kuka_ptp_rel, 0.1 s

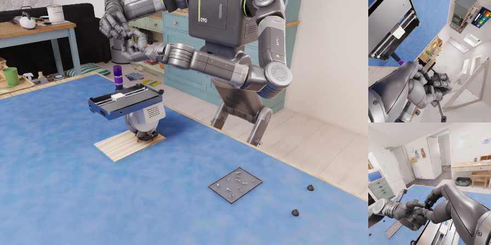R joints 66 44 -57 112 68 -40 66, 492 -12 393, -2 81 -58, 96 19 22, 13, tips 15 33 124, 24 61 125, 6 61 125, -10 42 57, -22 41 51. L joints 45 33 -44 99 120 -40 106, 489 -12 392, 1 -81 58, -29 55 78, 6, tips 17 -33 106, 18 -62 107, 6 -45 64, -10 -42 57, -22 -42 51. Torso joints 345. Base. Camera 1058 834 621, -62 -62 -49, -71 70 0

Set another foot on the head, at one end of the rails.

R: GRIP(0.0)
L: GRIP(7.2)
L: SET_thumb({thumb_x -0.1, thumb_y 1.5, thumb_z 0.1})
L: SET_index({index_x -0.2, index_y -1.5, index_z 0.1})
